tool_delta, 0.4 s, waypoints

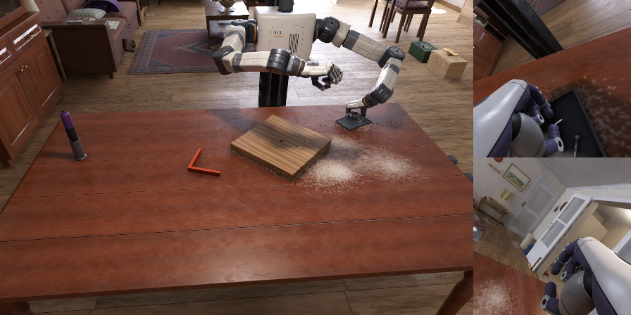R 346 527 1072, 62 78 -9, 77 -63 -13, 4, tips 18 33 106, 18 61 108, 7 44 74, -10 40 66, -21 39 60. L 577 857 1384, 0 100 0, 57 0 -82, 2, tips 17 -34 106, 18 -60 107, 7 -43 74, -10 -40 66, -21 -39 60. Base. Camera 856, 0 62 78, 100 0 0

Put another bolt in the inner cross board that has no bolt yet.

R499500501500500500499t500500500i500500500m500500500r500500499l500500500 L500501502499500500498t500496498i500504498m500500498r500500498l500500498
